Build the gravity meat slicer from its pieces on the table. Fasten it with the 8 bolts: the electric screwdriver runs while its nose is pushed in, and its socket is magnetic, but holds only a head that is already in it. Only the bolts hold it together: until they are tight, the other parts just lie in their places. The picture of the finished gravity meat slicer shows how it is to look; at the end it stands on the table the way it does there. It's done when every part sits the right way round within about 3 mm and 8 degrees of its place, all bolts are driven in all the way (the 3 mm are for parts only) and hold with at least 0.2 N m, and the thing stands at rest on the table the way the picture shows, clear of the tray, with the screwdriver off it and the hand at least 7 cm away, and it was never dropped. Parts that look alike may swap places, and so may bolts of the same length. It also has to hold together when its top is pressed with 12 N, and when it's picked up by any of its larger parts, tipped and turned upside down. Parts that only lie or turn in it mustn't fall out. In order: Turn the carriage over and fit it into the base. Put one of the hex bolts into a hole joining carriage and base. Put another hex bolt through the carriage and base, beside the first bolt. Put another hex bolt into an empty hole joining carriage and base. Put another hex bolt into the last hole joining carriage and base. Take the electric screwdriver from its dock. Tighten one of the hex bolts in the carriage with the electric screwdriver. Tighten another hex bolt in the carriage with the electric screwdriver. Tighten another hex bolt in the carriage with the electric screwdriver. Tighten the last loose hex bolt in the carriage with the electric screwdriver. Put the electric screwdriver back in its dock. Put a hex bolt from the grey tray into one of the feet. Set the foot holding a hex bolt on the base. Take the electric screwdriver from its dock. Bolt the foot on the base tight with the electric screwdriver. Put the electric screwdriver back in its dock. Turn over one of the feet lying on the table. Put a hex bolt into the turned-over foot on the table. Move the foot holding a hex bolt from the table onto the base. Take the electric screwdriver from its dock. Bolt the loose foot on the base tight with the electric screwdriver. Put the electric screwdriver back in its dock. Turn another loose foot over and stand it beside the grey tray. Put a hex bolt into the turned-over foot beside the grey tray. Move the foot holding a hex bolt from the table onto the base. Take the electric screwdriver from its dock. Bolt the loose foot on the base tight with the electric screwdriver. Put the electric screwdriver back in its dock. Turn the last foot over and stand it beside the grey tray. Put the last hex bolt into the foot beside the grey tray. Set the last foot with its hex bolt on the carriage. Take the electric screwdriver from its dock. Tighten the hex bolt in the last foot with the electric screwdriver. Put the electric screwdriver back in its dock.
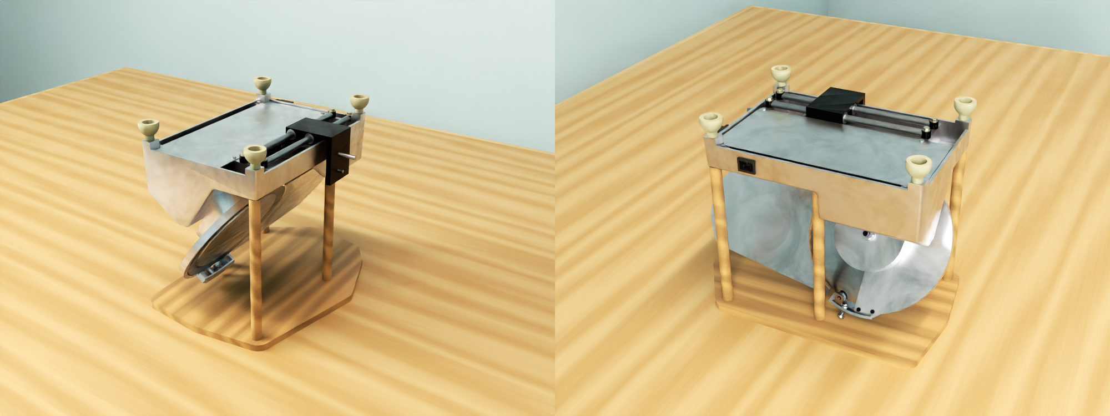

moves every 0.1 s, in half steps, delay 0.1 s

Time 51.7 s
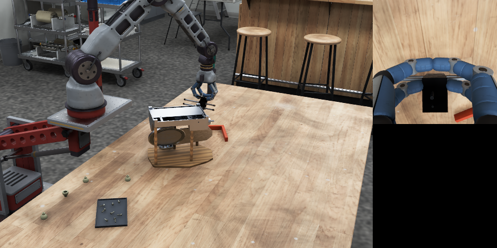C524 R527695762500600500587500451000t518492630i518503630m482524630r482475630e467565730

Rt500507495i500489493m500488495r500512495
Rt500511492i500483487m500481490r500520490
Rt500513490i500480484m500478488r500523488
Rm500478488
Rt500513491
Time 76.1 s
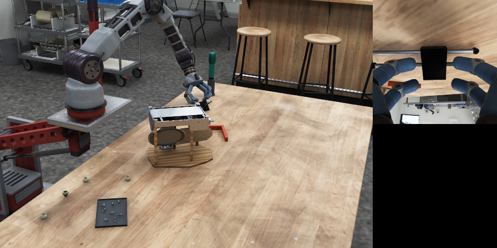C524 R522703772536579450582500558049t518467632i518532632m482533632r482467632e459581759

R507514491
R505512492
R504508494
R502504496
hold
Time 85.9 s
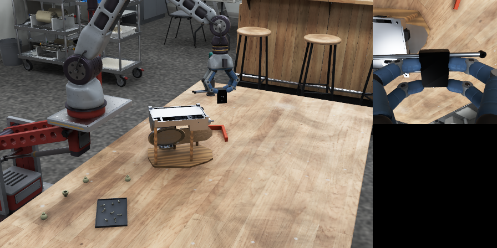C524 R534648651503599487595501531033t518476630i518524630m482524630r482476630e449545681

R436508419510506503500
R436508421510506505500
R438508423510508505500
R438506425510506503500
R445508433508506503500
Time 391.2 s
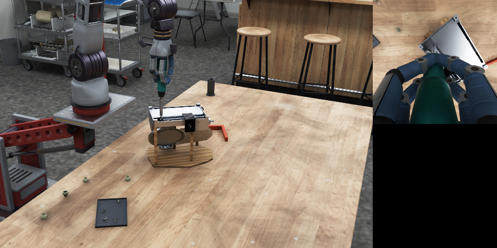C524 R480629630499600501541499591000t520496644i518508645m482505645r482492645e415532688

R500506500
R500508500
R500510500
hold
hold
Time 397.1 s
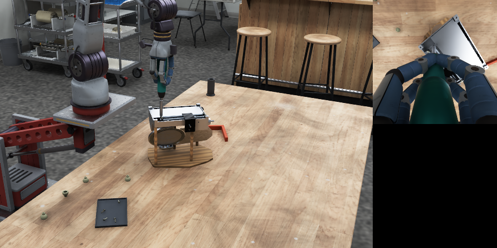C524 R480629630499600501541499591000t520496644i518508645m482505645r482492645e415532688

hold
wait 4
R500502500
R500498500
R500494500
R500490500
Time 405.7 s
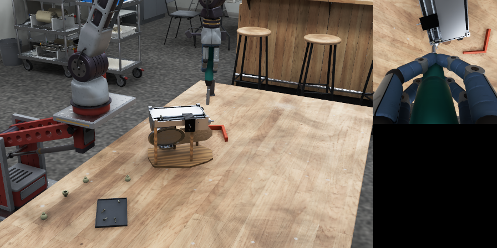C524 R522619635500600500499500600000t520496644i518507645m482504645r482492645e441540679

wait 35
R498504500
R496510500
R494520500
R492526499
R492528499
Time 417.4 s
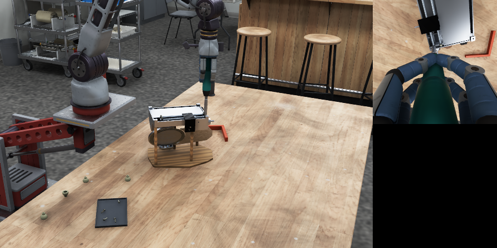C524 R521629635500600500499500600000t520496644i518507645m482504645r482492645e441541679

hold
R500506500
R498508500
hold
R500508500
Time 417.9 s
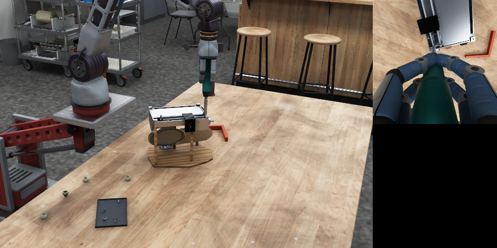C524 R520629635500600500499500600000t520496644i518507645m482504645r482492645e441541679

R500508500
R500510500
hold
hold
hold
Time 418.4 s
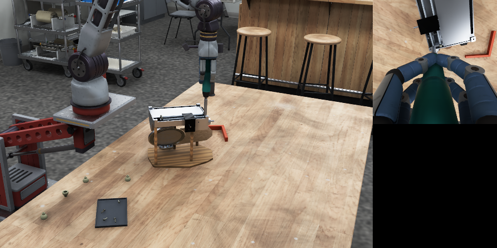C524 R520630635500600500499500600000t520496644i518507645m482504645r482492645e441541679

R500510500
hold
hold
hold
hold
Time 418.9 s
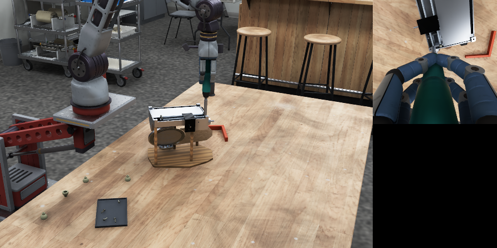C524 R521630635500600500499500600000t520496644i518507645m482504645r482492645e441541679

R500510500
hold
hold
hold
hold
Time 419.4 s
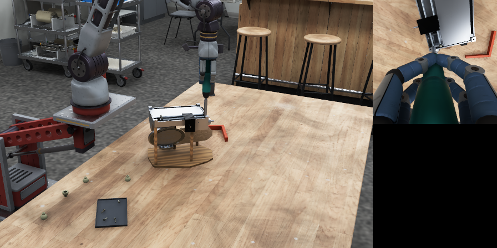C524 R521630635500600500499500600000t520496644i518507645m482504645r482492645e441541679

R500510500
hold
Rr500531480
hold
R498510500
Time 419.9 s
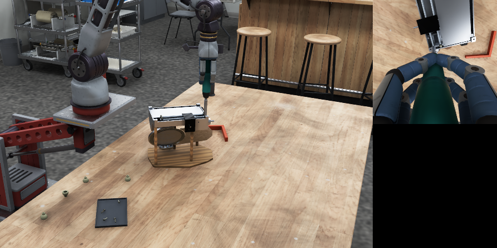C524 R521630635500600500499500600000t520496644i518507645m482504645r482492645e441541679

hold
R500510500
R500510500
hold
hold
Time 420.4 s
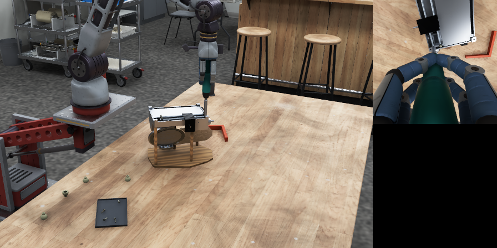C524 R520630635500600500499500600000t521496644i518507645m482504645r482492645e441541679

hold
R500510500
hold
hold
R500510500
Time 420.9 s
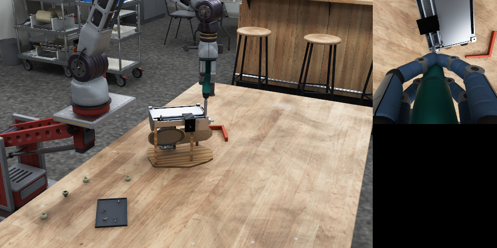C524 R521631635500600500499500600000t521496644i518507645m482504645r482492645e441541679

hold
hold
hold
R500510500
hold
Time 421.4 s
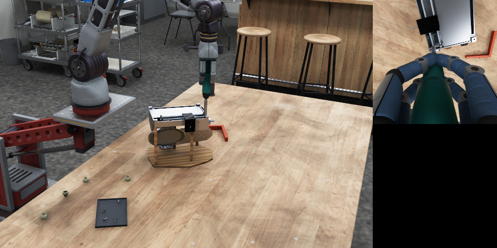C524 R521631635500600500499500600000t521496644i518507645m482504645r482492645e442541679

hold
hold
hold
hold
hold
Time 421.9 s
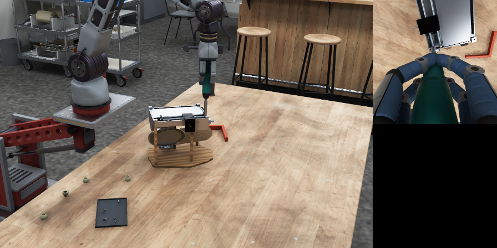C524 R521631635500600500498500600000t521496644i518507645m482504645r482492645e442541679

hold
hold
R500508500
R500504500
R500500500
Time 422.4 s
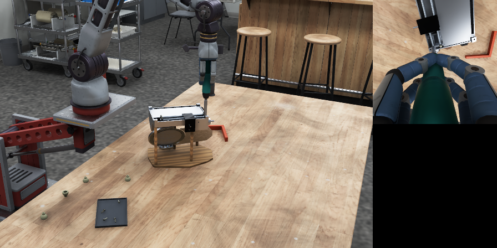C524 R521631635500600500498500600000t521496644i518507645m482504645r482492645e442541679

R498498500
R498496500
R500494500
R500494500
R500492500
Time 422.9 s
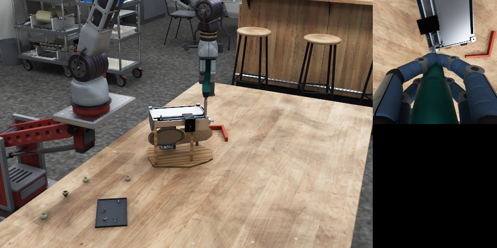C524 R520630635500600500499500600000t521496644i518507645m482504645r482492645e441541679

R500490500
hold
hold
hold
hold
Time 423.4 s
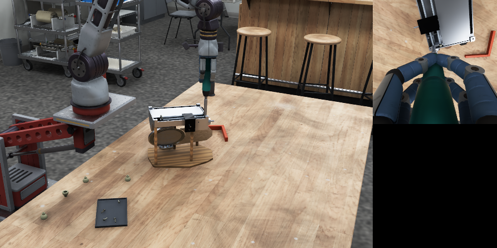C524 R521629635500600500499500600000t521496644i518507645m482504645r482492645e441540679

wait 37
R498496500
R498492500
R500488500
R500484500
R496480500500502500500
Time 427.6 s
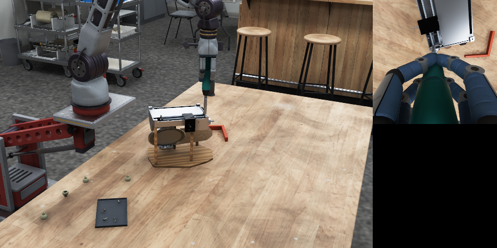C524 R520627635500600500499500600000t521496644i518507645m482504645r482492645e441540679

R488478499500504500500
R476478498500508500500
R464482497500510500500
R452486496500514500500
R442490495500518500500
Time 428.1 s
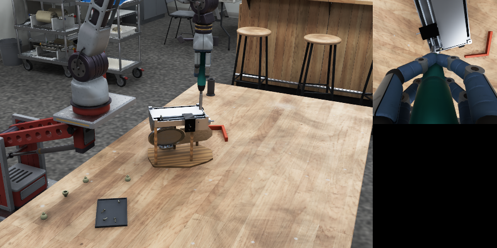C524 R514623634500600500506500600000t521496644i518507645m482504645r482492645e435538681

R434490493500522502500
R431492490500524502500
R429490490500524500500
R426488492500524500500
R431488490500524500500
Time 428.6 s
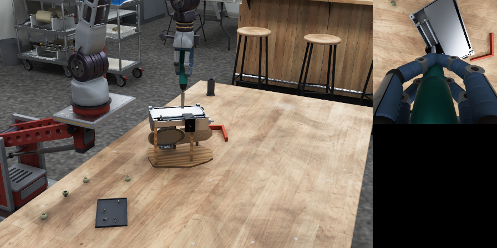C524 R496621632500600500526500597000t521496644i518507645m482504645r482492645e422533686

R435492491500522502500
R444494494500518502500
R456494495500514502500
R470494496500510500500
R482496497500506500500
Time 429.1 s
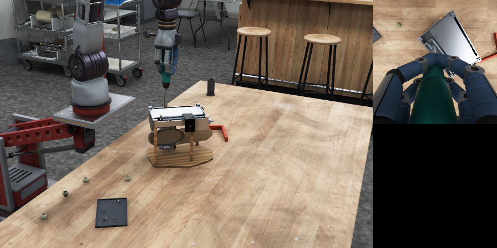C524 R484620630500600500539500592000t521496644i518507645m482504645r482492645e415532689

R492496499
hold
hold
hold
hold
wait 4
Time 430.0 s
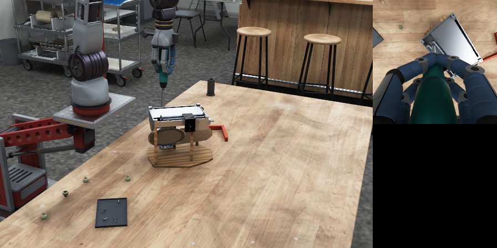C524 R482620630500600500541500591000t521496644i518507645m482504645r482492645e414531690

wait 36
R498502500
R496506500
R494516500502500498500
R490524501
R490528501
R492522501
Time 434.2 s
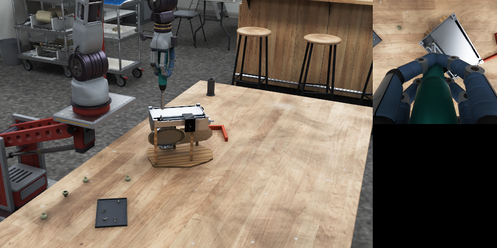C524 R481624630501600501541499591000t521496644i518507645m482504645r482492645e414531689

R496516500
R498510500
hold
hold
hold
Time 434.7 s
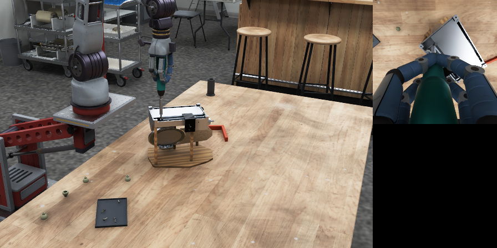C524 R480627630501600501541499591000t521496644i518507645m482504645r482492645e414531689

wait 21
R498498500502500498500
hold
R498498500502500498500
hold
hold
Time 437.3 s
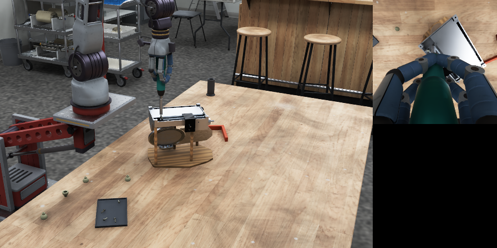C524 R480627630502600502541497591000t521496644i518507645m482504645r482492645e414531689

hold
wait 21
R500498498502500502500
R502498496
hold
hold
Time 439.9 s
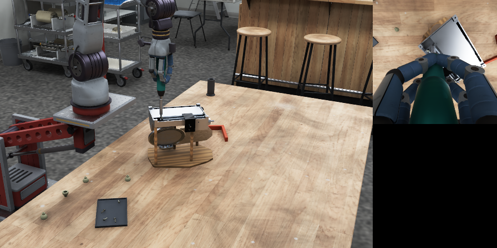C524 R480627630501600503541497591000t521496644i518507645m482504645r482492645e415532688

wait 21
R500500500
R500504500
R500508500
R500510502
R500510502
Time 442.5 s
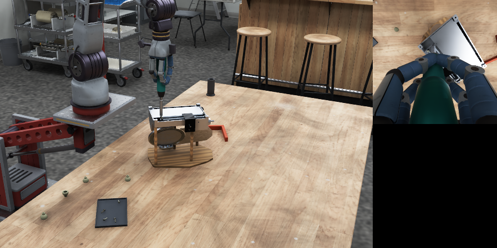C524 R480629630501600503541497591000t521496644i518507645m482503645r482492645e415532688

R500510500
R500510500
hold
hold
hold
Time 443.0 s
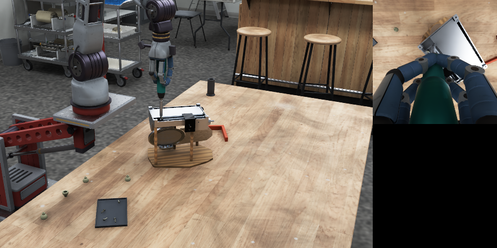C524 R480630630501600503541497591000t521496644i518507645m482503645r482492645e415532687

R500508500
hold
R500508500
hold
R498508500
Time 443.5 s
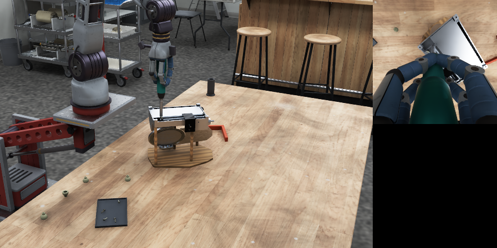C524 R480630630501600503541497591000t521496644i518507645m482503645r482492645e416532687

hold
R500508502
R500508502
hold
R500508500
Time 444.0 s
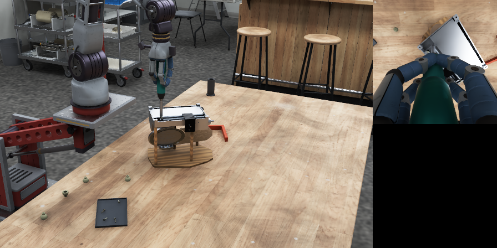C524 R480630630501600503541497591000t521496644i518507645m482503645r482492645e415532687

hold
R500508500
hold
R500510500
hold
